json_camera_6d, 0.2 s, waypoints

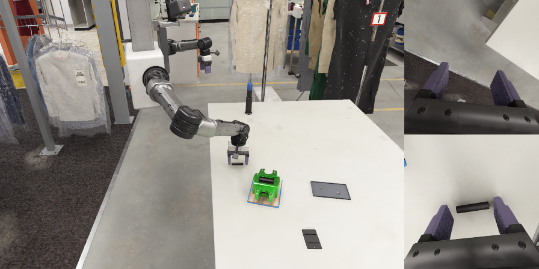R 172 127 1464, 3 86 50, -100 0 6, 70. L 23 -438 2053, 4 86 50, 38 45 -81, 74. Base. Camera 878, -3 -86 -50
{"right": {"position": [0.172, 0.127, 1.464], "rotation": [-0.048, 0.505, -0.862, -0.998, 0.001, 0.056], "gripper": 0.070}, "left": {"position": [0.023, -0.438, 2.053], "rotation": [0.924, -0.220, 0.314, 0.382, 0.452, -0.806], "gripper": 0.074}, "base": [0.000, 0.000, 0.000]}

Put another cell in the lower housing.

{"right": {"position": [0.171, 0.132, 1.467], "rotation": [-0.040, 0.501, -0.864, -0.999, 0.009, 0.052], "gripper": 0.070}, "left": {"position": [0.023, -0.438, 2.053], "rotation": [0.924, -0.219, 0.314, 0.382, 0.452, -0.806], "gripper": 0.074}, "base": [0.000, 0.000, 0.000]}
